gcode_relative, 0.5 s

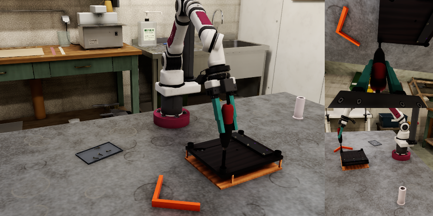R 543 -72 200, 38 3 -93, -6 100 0, 34. Camera 1182 -538 537, -87 36 -34, 38 92 0

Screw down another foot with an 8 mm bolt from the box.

G91 G1 X0.0 Y0.0 Z0.0 A0.0 B0.0 C0.0 S0.0
